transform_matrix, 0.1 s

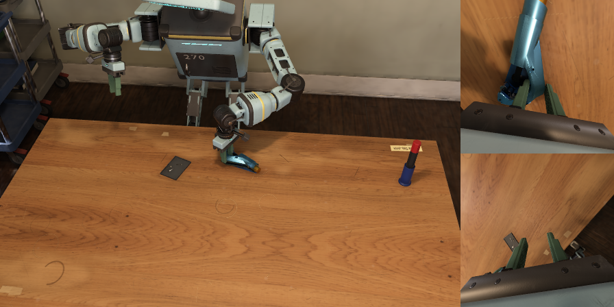R 466 -300 1032, 34 0 -94, -68 -70 -24, 40. L 560 150 800, 1 1 -100, 87 -50 0, 30. Base. Camera 1944 378 2157, -72 -11 -69, -12 99 -3
right matrix: 0.656 -0.676 0.337 0.466 -0.719 -0.695 0.004 -0.300 0.231 -0.245 -0.942 1.032; gripper: 0.040
left matrix: 0.497 0.868 0.005 0.560 0.868 -0.497 0.005 0.150 0.007 0.002 -1.000 0.800; gripper: 0.030
base: 0.000 0.000 0.000

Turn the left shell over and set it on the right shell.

left matrix: 0.497 0.868 0.005 0.560 0.868 -0.497 0.007 0.150 0.009 0.001 -1.000 0.798; gripper: 0.000
